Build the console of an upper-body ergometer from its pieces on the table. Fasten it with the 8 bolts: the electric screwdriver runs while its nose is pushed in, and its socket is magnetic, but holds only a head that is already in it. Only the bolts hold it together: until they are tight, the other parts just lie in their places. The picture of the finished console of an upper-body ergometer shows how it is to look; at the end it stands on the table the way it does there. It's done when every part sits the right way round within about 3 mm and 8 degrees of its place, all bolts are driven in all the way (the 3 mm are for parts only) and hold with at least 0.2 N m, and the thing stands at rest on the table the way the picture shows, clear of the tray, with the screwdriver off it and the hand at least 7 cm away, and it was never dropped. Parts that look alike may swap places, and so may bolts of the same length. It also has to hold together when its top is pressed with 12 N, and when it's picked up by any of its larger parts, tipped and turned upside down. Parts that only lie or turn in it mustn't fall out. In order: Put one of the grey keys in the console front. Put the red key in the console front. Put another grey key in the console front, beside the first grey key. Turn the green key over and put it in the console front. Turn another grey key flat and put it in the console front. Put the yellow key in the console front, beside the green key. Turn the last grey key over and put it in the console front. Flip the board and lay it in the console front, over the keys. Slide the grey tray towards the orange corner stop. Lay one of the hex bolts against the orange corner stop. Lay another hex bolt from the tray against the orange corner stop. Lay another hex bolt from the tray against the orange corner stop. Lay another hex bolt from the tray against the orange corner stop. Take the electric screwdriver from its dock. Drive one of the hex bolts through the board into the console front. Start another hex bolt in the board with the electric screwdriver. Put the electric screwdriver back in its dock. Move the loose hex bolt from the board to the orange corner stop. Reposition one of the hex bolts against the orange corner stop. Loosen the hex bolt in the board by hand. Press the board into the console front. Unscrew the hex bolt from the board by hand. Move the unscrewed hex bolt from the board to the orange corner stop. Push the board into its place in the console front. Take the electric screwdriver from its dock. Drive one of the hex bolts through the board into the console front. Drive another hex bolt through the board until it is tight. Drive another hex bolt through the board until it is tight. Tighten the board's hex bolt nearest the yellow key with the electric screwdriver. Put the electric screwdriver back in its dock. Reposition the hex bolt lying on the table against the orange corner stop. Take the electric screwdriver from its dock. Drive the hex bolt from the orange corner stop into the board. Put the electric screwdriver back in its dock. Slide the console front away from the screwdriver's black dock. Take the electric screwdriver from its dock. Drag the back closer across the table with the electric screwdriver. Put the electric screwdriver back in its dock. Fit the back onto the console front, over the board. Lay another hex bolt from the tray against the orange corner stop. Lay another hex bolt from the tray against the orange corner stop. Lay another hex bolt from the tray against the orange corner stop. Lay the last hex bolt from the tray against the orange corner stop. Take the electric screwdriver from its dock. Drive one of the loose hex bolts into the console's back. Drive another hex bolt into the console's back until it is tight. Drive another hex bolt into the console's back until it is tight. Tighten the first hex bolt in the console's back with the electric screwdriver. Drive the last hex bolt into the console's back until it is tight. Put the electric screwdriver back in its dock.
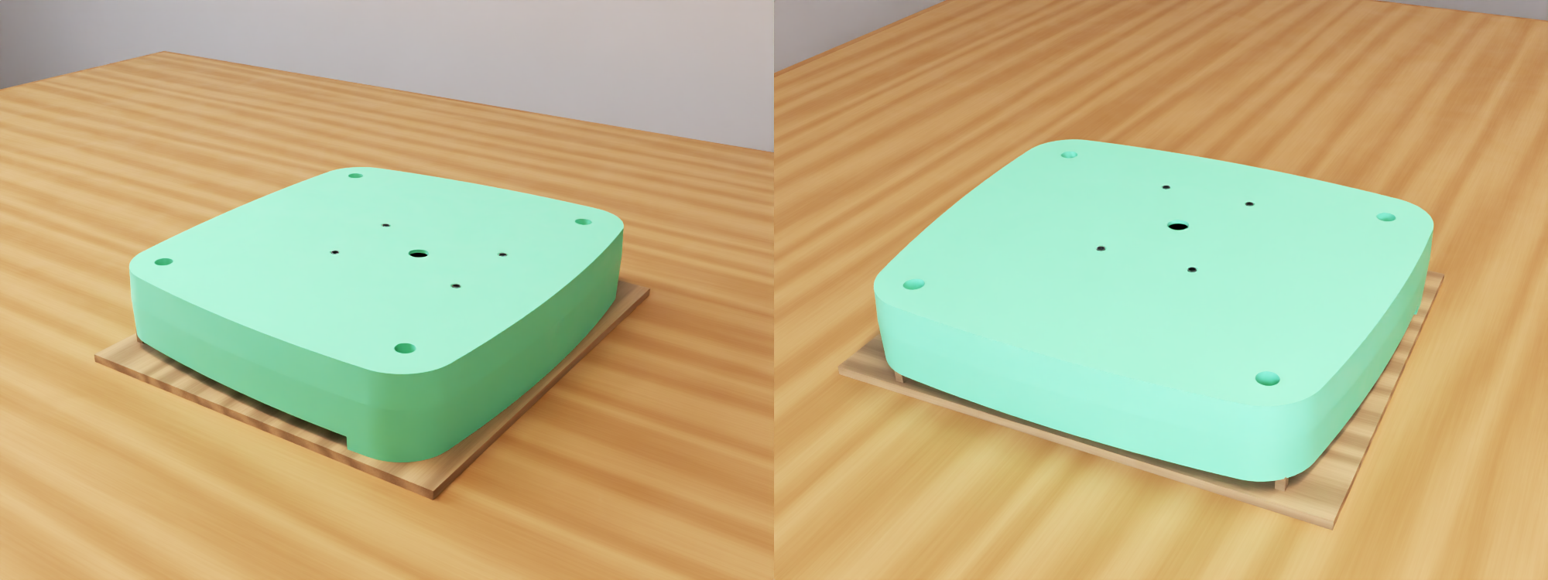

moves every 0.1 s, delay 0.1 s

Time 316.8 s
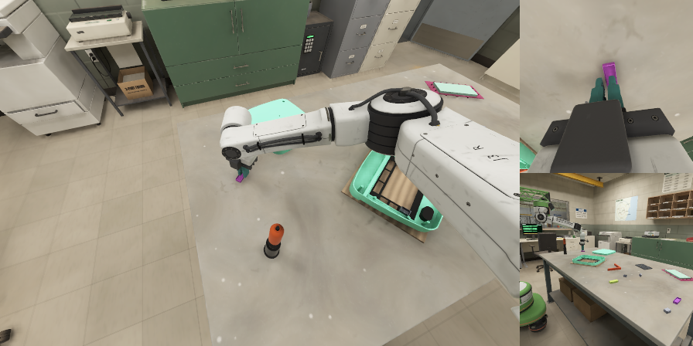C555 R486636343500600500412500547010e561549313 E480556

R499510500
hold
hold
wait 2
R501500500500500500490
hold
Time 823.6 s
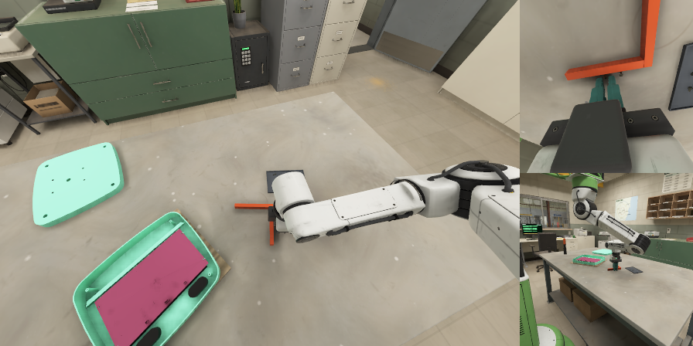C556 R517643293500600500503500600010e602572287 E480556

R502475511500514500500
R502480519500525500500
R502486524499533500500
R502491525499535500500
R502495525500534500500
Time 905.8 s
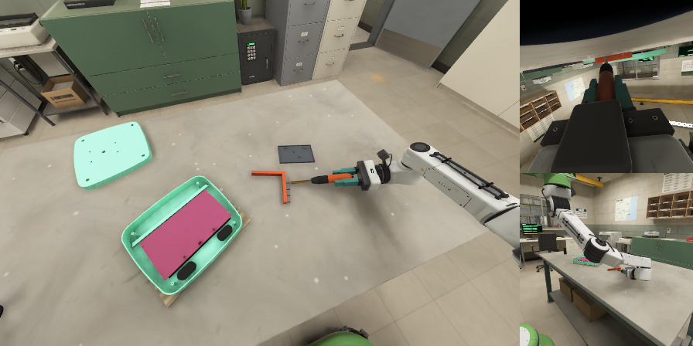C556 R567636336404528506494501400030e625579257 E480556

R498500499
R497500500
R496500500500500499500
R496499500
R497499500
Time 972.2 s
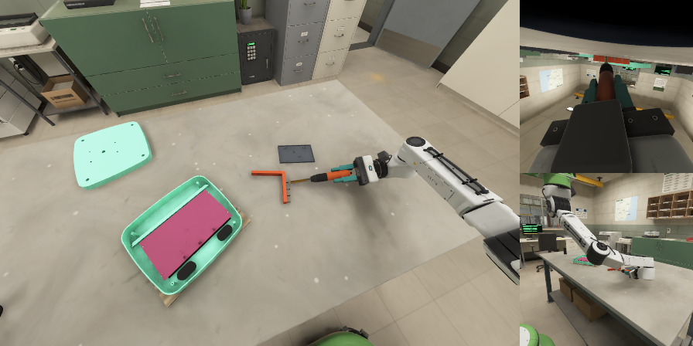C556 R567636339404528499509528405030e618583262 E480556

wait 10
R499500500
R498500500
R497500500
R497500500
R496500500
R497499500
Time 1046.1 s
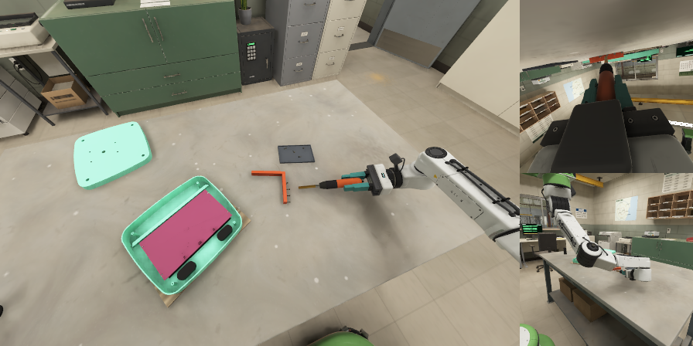C556 R573634330404529504495500400030e625582249 E480556

R497499499506498500500e500499500
R494500499514496500500
R491501498521494500500
R487501499526492500500
R488500499524492500500
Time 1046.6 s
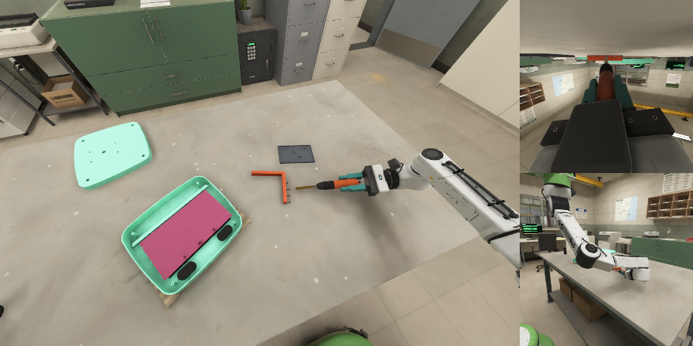C556 R570635329404529504502523403030e624584248 E480556

R491500499518494500500
R495499499510497500500
R498499499
hold
hold
hold
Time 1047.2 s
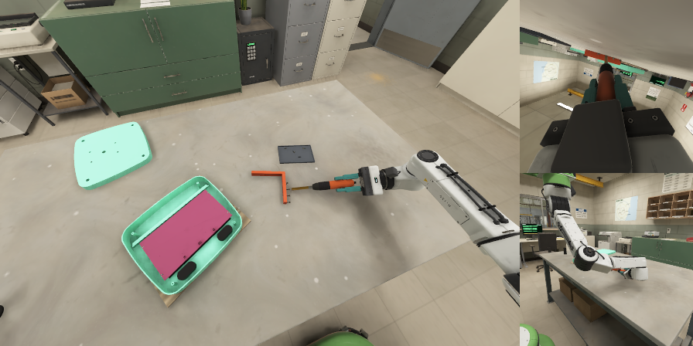C556 R567636329404529504509543410030e622588246 E480556

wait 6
R500500500
R500501501
R500501501
R500501500
R500501499
R500502499
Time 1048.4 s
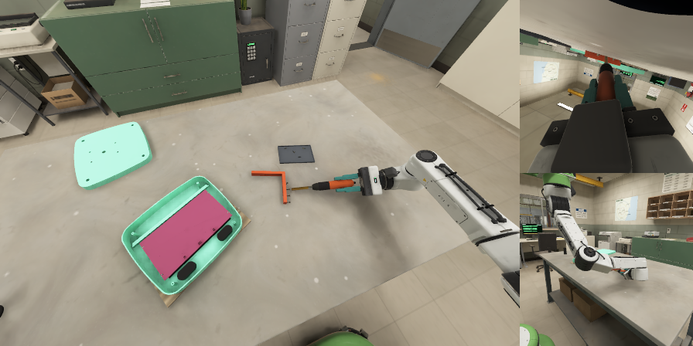C556 R567636329404529504509544410030e621588246 E480556

R500499500
hold
hold
hold
hold
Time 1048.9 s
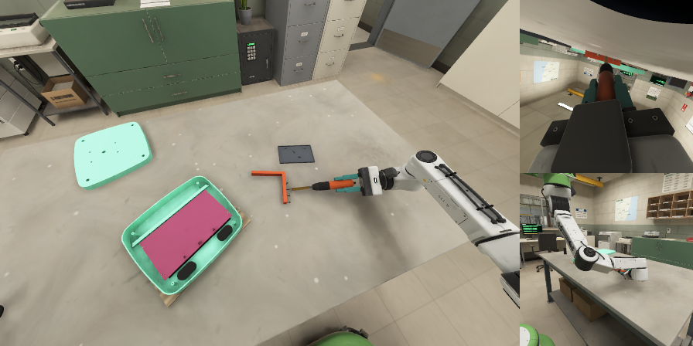C556 R567636329404529504509544410030e621588247 E480556

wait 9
R499500499
R498500499
R497500500
R497500500
R497500500
R496500500
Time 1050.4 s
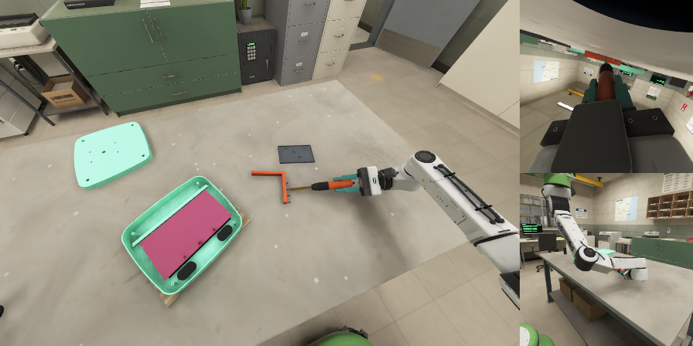C556 R566637329404528504509544410030e621589246 E480556

hold
R497500500
R497500500
R496500500
R497500500
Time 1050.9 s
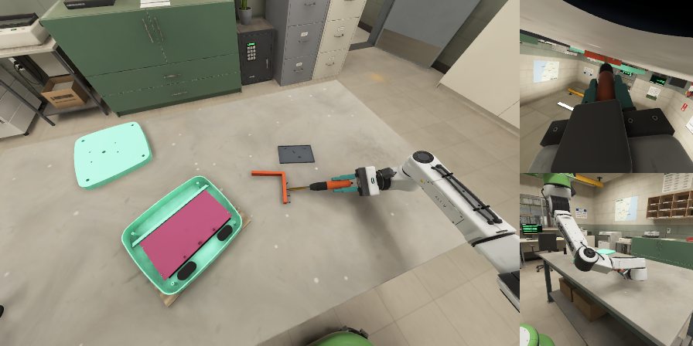C556 R564637329404528504509544410030e620589246 E480556

R497500500
hold
hold
hold
hold
hold
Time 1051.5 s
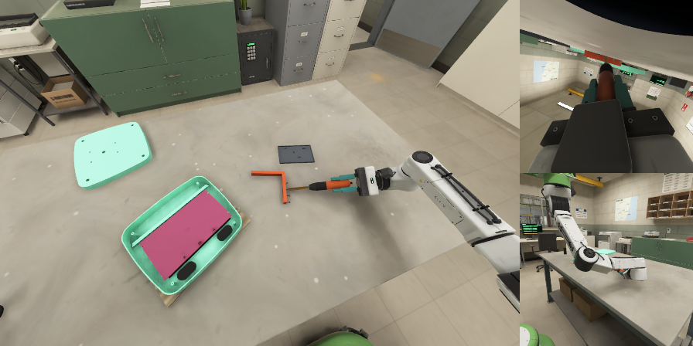C556 R564637329404528504509544410030e620589246 E480556

hold
R499499500
R502498500
R507497500
R514496500
R518495500
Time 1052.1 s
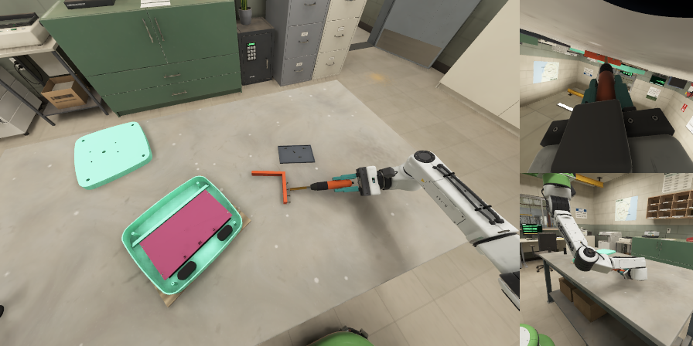C556 R567636329404529504509543410030e621588246 E480556

R517496499
R512497499
R506498499
hold
hold
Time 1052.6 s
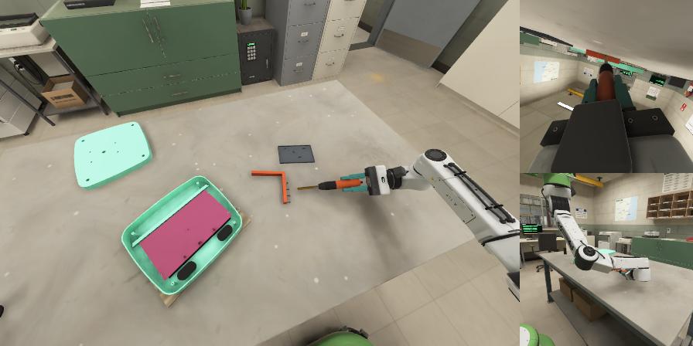C556 R572635329404529504509543410030e622587246 E480556

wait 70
R500499498495501501500
R501499496489503501500
R501499493481505501500e508493496
R501498491475507501500
R502498490473508501500
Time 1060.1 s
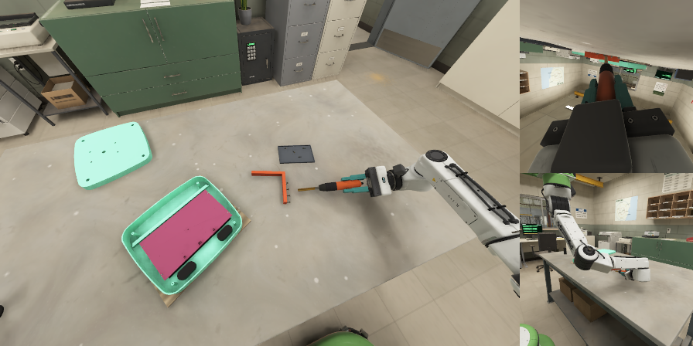C556 R572635327404529504505529405030e624586245 E480556

R501498491474507502500
R501499493479506502500
R501499495485504501500
R501499497491502501500
hold
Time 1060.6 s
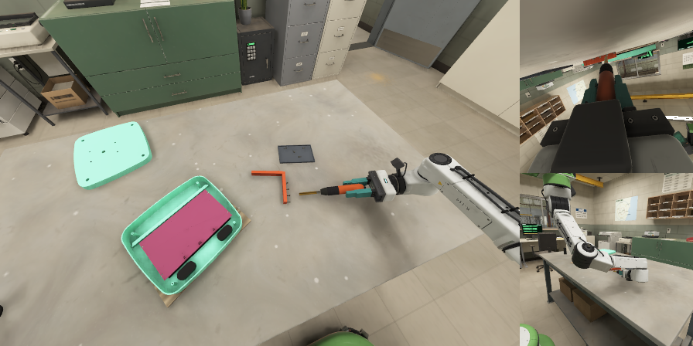C556 R573634323404529503493487401030e627582243 E480556

hold
hold
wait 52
R497499499501500500500
R491499499502500500500
R486500499503500500500e499501497
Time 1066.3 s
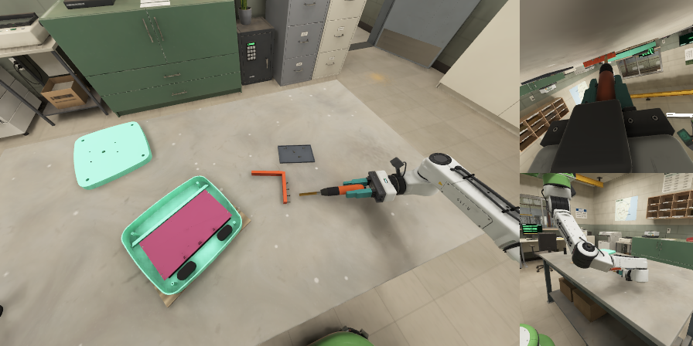C556 R573634323404529502493486401030e627582243 E480556

R484500500503500501500
R487500500503500501500
hold
hold
hold
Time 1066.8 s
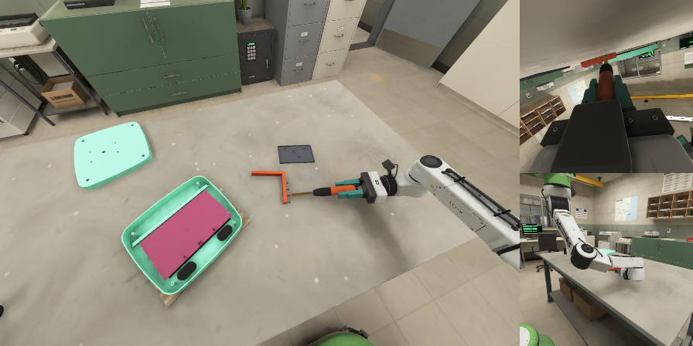C556 R566635323404528504493491401030e626584242 E480556

hold
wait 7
R500500499
R500501499
R500502499
R500502500
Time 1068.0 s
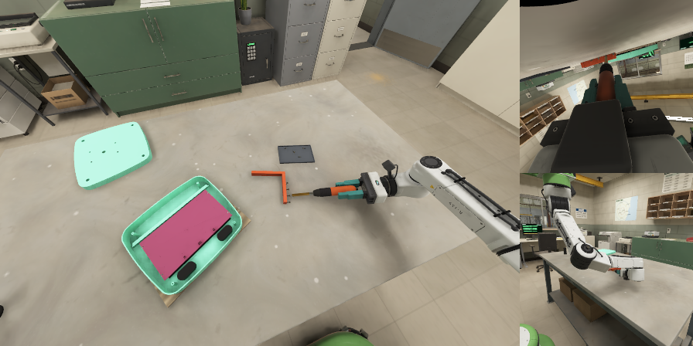C556 R567636323404528504493491401030e626584242 E480556

R500502500
R500501500
R500501499
R500502499
R500499500
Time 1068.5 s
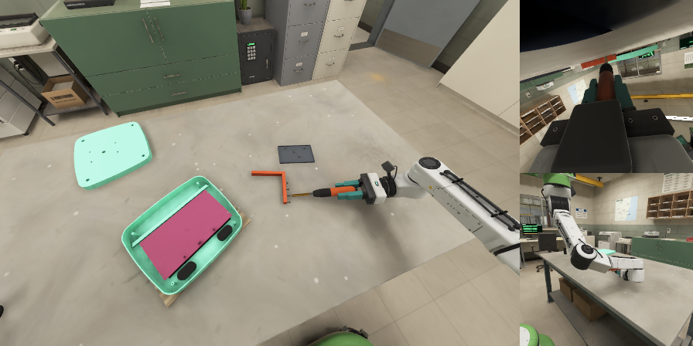C556 R567637322404527504493491401030e625585242 E480556

hold
hold
hold
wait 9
R500500499500500499500
hold
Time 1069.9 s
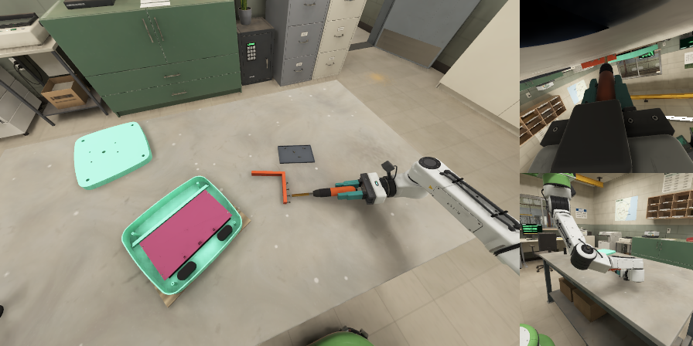C556 R567637323404528504493491401030e626585242 E480556

R499501499
R498501500
R497500500
R497500500
R497501500
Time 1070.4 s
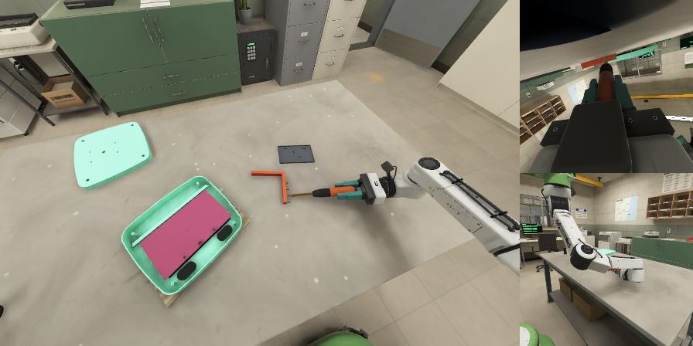C556 R566637323404528504493491401030e626585242 E480556

R496501500
R496501500
R496501500
R496501500
R495501500
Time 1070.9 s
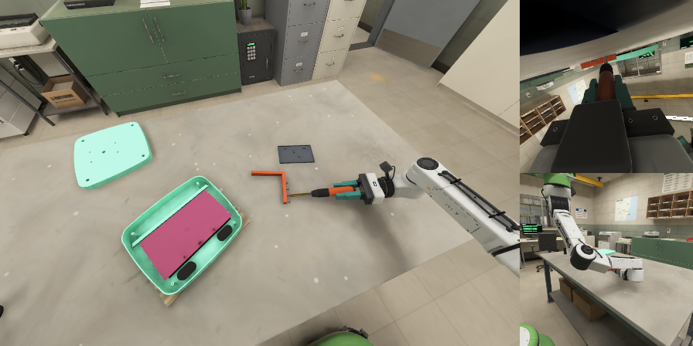C556 R565637323404528504493491401030e625585242 E480556

R496500500
R497500500
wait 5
R500500499
R503499499
R509497499
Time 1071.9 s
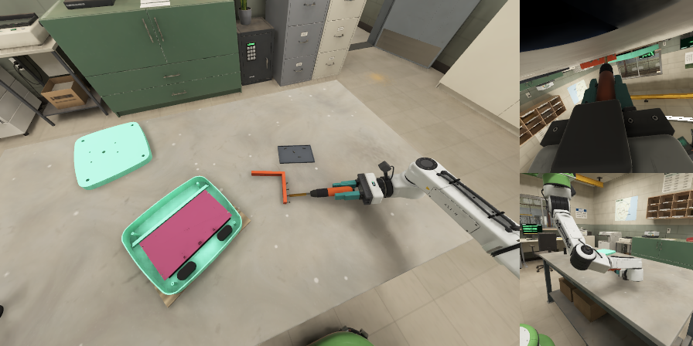C556 R564637322404528504493491401030e625585242 E480556

R515496500
R518495501
R515494500
R511495500500500501500
hold
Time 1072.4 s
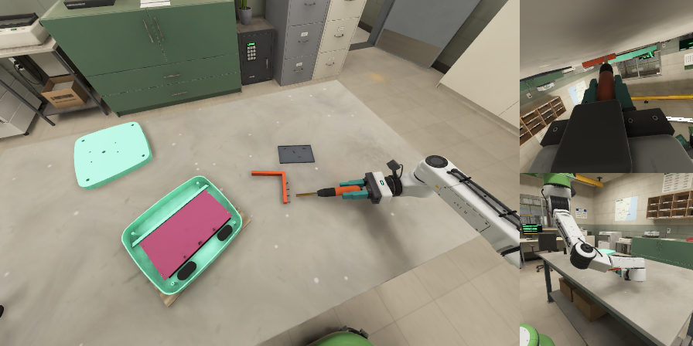C556 R571635322405529504493491401030e627583241 E480556

R501499500
hold
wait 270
R499499500499500501500
R493500502496500501500
R487501504493499501500
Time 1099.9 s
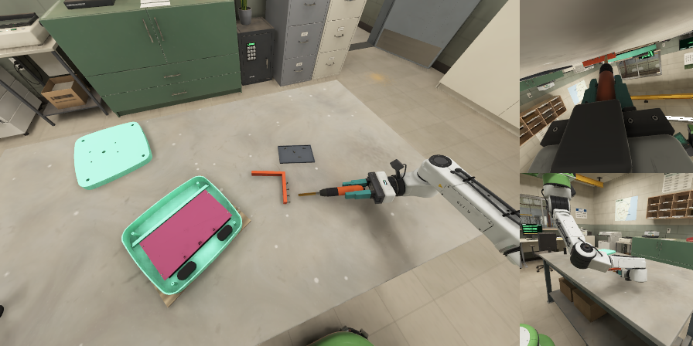C556 R572635322404529503493489401030e627583242 E480556

R485502504492499501500
R488501503493500501500
R494499502496500500500
hold
R500499500
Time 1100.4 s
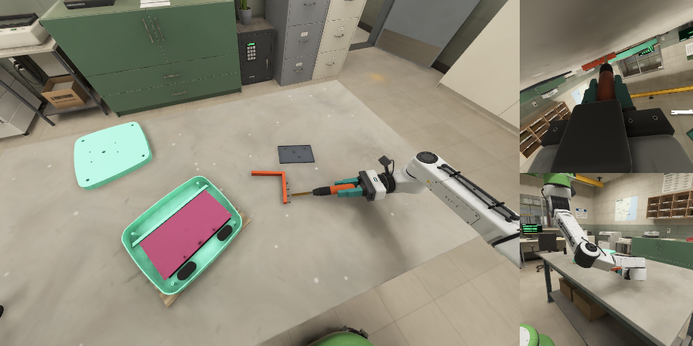C556 R566635324404529499494479402030e626583247 E480556

R500499500500500501500
R500499500
hold
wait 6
R500500500
R500501500
